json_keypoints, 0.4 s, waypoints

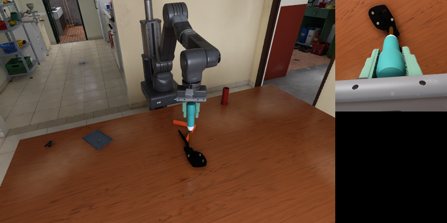R 692 -81 246, -2 1 -100, -43 -90 0, 37. Base. Camera 1305 -374 703, -80 25 -55, 33 94 -4
{"arm": {"points": [694.2, -82.0, 365.5, 704.7, -55.1, 245.5, 679.9, -107.0, 245.5]}, "base": [0.0, 0.0, 0.000]}

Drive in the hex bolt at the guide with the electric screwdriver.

{"arm": {"points": [711.9, -101.7, 343.7, 715.9, -92.3, 223.6, 706.7, -111.7, 223.7]}}
